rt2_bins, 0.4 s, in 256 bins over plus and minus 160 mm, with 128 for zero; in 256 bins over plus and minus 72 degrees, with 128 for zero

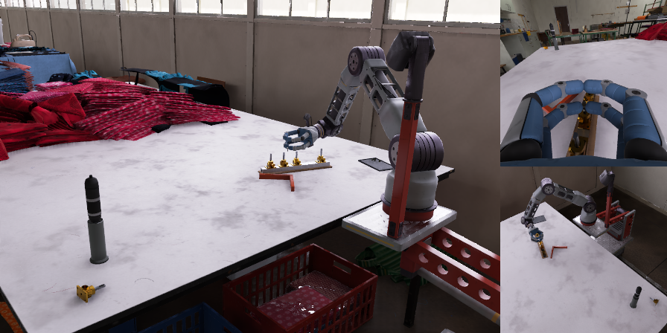R 872 -2 116, 11 98 -18, 99 -13 -5, 0, tips 18 -6 130, 18 7 130, -18 10 132, -18 -9 132. Base. Camera -363 1299 635, 70 -63 -33, -66 -75 2

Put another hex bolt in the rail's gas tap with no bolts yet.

0 128 130 100 128 126 129 254 128 128 128 128 128 128 128 128 128 128 128 128 128 128 128
